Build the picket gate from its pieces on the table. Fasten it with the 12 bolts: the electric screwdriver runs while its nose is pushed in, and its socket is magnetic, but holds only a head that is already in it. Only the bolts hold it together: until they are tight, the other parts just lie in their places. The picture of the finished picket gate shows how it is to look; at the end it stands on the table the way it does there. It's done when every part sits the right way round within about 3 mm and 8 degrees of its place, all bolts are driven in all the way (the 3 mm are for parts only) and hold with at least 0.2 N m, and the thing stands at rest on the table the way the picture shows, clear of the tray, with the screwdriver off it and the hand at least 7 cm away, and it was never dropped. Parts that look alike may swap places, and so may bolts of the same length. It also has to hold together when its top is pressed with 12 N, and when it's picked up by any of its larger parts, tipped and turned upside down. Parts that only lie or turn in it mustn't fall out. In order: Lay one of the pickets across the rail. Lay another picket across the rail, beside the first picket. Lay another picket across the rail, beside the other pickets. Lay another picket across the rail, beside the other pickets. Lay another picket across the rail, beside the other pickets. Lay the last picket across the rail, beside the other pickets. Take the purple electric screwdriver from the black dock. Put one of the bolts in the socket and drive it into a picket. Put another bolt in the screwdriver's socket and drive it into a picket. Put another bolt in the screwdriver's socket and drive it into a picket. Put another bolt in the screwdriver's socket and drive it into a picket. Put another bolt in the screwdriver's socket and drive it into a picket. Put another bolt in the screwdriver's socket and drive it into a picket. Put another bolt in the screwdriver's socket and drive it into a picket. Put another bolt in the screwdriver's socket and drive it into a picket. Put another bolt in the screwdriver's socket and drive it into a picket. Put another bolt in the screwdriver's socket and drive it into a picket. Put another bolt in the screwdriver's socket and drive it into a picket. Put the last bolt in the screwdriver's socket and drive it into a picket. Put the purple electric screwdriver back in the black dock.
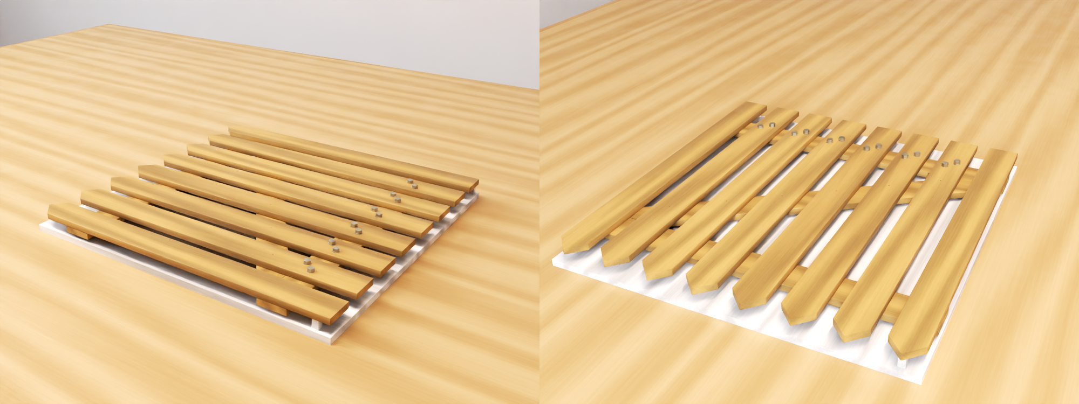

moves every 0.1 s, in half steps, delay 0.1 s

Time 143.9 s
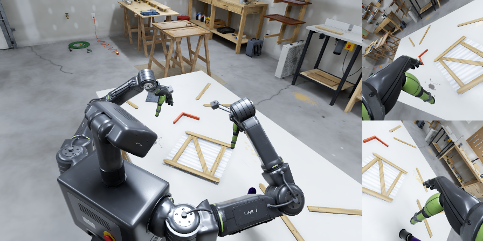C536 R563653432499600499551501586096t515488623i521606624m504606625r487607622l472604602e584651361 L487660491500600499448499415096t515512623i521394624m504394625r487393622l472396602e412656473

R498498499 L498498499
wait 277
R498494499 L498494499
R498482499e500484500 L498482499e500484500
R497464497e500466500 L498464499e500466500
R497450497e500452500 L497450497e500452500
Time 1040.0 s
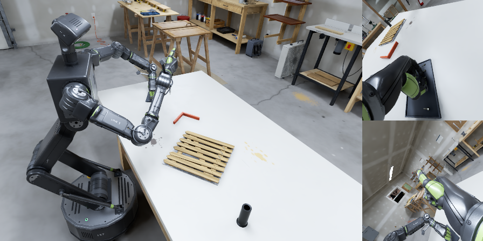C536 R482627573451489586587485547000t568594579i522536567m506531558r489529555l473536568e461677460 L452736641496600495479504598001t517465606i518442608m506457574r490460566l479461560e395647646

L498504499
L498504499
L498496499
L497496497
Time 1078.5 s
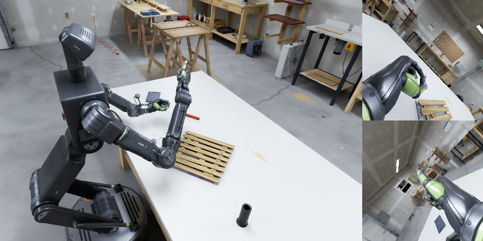C536 R497634548436489576576485563000t567594579i522536567m506532558r489529555l473536568e489689438 L492698552595504470470508405000t518460606i519448608m507456569r490459561l478460556e378695584

R465472533498492499500 L526510480487478474500
R466474532501494498500 L527512483486484473500
R474478525501496498500 L523510488488492477500
R482484519498496499500 L516506490493496484500
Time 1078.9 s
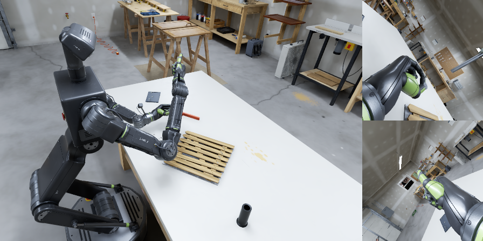C536 R489628557431488571572484567000t567594579i522536567m506532558r489529555l473536568e490686448 L499700549597481487487502401000t518460606i519448608m507456569r490459561l478460556e388706568

R490488510 L508502494496498492500
R494494501
hold
L498498499500500500500
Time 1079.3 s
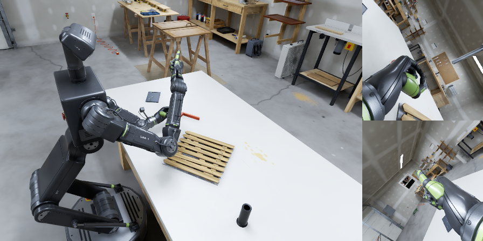C536 R487627559430489570571485568000t567594579i522536567m506532558r489529555l473536568e490685450 L501701548596476489489500401000t518460606i519448608m507456569r490459561l478460556e390707566

hold
hold
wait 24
R500504500500506500500
R503512503500512500500e494510492
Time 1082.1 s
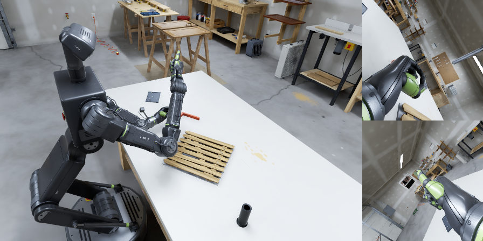C536 R487627559430489571572484568000t567594579i522536567m506532558r489529555l473536568e490685450 L501701548596476489489500401000t518460606i519448608m507456569r490459561l478460556e390707566

R505524504498522499500
R506532505500530497500
R508538506501534498500
R509540508500536500500
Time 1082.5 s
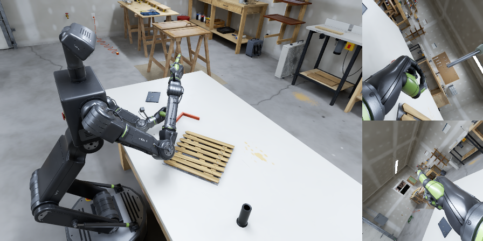C536 R489632560441489580581484557000t567594579i522536567m506532558r489529555l473536568e485690450 L501701548596476489489500401000t518460606i519448608m507456569r490459561l478460556e390707566

R511540506500536500500
R512538505500536500500e418548531
R507530504498528499500
R504520501498518499500e461518512
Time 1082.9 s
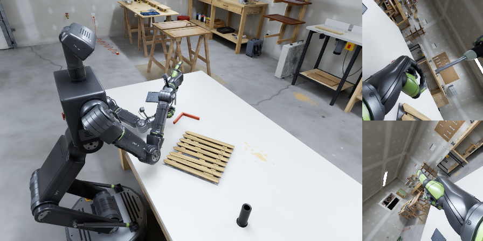C536 R493642562467489594594484532000t567594579i522536567m506532558r489529555l473536568e465704457 L500701548596476489489500401000t518460606i519448608m507456569r490459561l478460556e390707566

R503512500500510500500
hold
R498502499
hold
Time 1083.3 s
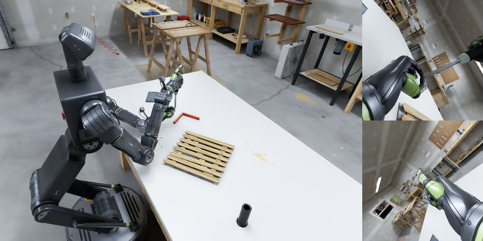C536 R494645562472488595595484526000t567594579i522536567m506532558r489529555l473536568e462706457 L501701548596476489489500401000t518460606i519448608m507456569r490459561l478460556e390707566

R497502497
L498496499
hold
hold
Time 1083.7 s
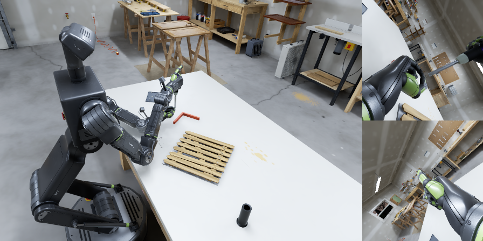C536 R494646562472488595595484526000t567594579i522536567m506532558r489529555l473536568e462706457 L501701548596476489489500401000t518460606i519448608m507456569r490459561l478460556e390707566

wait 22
R498498499
R498502499e505500494
R497506497
R498504496
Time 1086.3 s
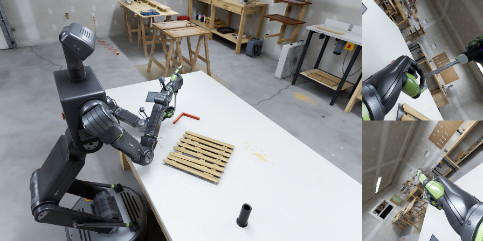C536 R494646563472489595595484526000t567594579i522536567m506532558r489529555l473536568e462706456 L501701548596476489489500401000t518460606i519448608m507456569r490459561l478460556e390707566

R500500497
hold
hold
hold
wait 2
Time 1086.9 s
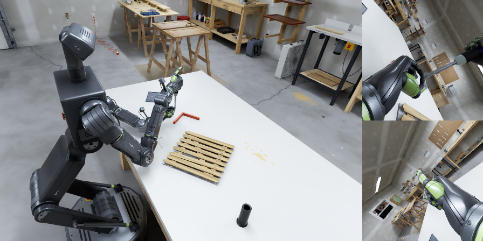C536 R494647562472488595595484526000t567594579i522536567m506532558r489529555l473536568e462706456 L501701548596476489489500401000t518460606i519448608m507456569r490459561l478460556e390707566

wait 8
R497502497
R497506497
R498506499
Lt500499499
R500500497
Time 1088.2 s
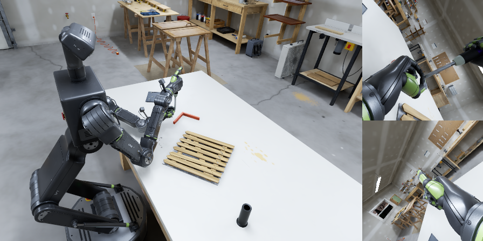C536 R494648562472489595595484526000t567594579i522536567m506532558r489529555l473536568e461707456 L501701548596476489489500401000t518460606i519448608m507456569r490459561l478460556e390707566

hold
R498494499
R498492499
R498488499 Lt500498499
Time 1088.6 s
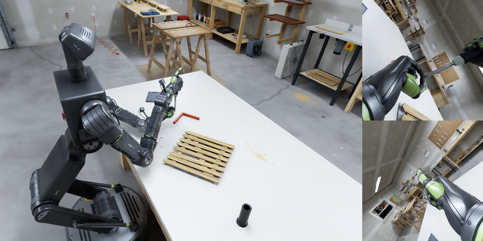C536 R494648563472489595595484526000t567594579i522536567m506532558r489529555l473536568e461707456 L501701548596476489489500401000t518461606i519448608m507456569r490459561l478460556e390707566

R497484497
R498482496
R498484496
R498488499498500499500
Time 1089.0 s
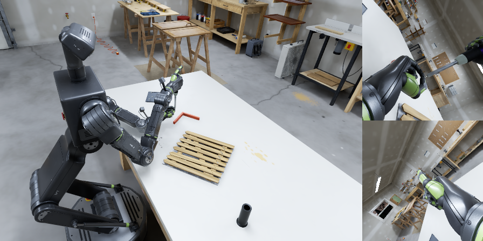C536 R494646562472488595595484526000t567594579i522536567m506532558r489529555l473536568e462706457 L501700548596476489489500401000t518460606i519448608m507456569r490459561l478460556e390707566

R498494499
hold
hold
hold
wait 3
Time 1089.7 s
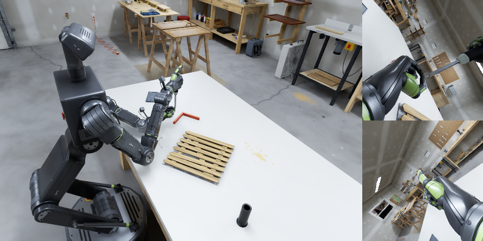C536 R494645562472489595595484526000t567594579i522536567m506532558r489529555l473536568e462706457 L501701548596476489489500401000t518460606i519448608m507456569r490459561l478460556e390707566

hold
hold
hold
hold
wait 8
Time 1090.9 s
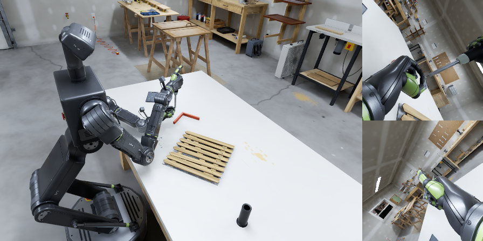C536 R494645562472489595595484526000t567594579i522536567m506532558r489529555l473536568e462706457 L501701548596476489489500401000t518460606i519448608m507456569r490459561l478460556e390707566

hold
hold
hold
hold
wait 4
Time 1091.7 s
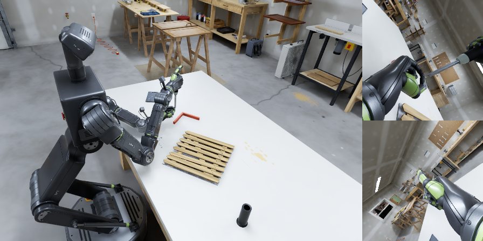C536 R494645562472489595595484526000t567594579i522536567m506532558r489529555l473536568e462706457 L501701548596476489489500401000t518460606i519448608m507456569r490459561l478460556e390707566

hold
hold
hold
hold
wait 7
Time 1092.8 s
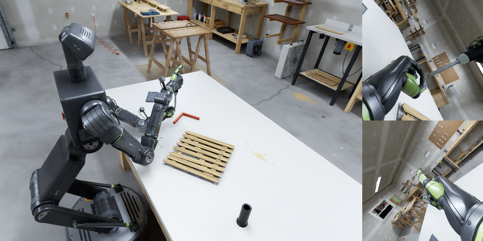C536 R494645562472489595595484526000t567594579i522536567m506532558r489529555l473536568e462706457 L501701548596476489489500401000t518460606i519448608m507456569r490459561l478460556e390707566

hold
hold
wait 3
R500492497 Lt500500499i500500499r500500501l501500501
R500486497e520492498 Lt500501500i500499500m500500502r500500502l500500502
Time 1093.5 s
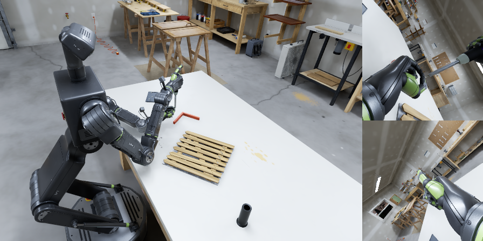C536 R494645562472489595595484526000t567594579i522536567m506532558r489529555l473536568e462706457 L501701548596476489489500401000t518460606i519448608m507456569r490459561l478460556e390707566

R506482489496498502500e544482484 L497500503501502498500t500503500i499495500r500501504
R518482481490494502500 L494500511504504498500t500503501i499494501m499500502l500500502
R528490472486490504500 L487500525511510499500m499500502r500500502
R535504464485488506500 L479502542518516497500i500498500m500500502r500500501l501501502e471466561
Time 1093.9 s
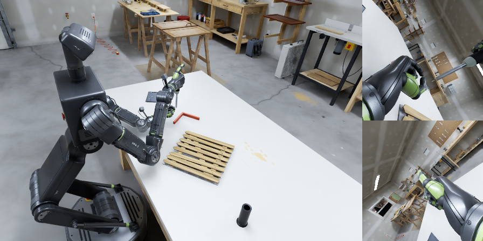C536 R497643560470492595595487529000t567594579i522536567m506532558r489529555l473536568e470702454 L500701550596475486487502401000t517462606i518443608m506456572r490460565l478460558e389706567

R539512462483488504500 L473502558523520498500t500501500m500500502l500501501
R543514460482486503500 L468502567527524499500
R543512457483486504500 L466504570529524503500
R544514456483488504500e551448428 L466508570531522507500
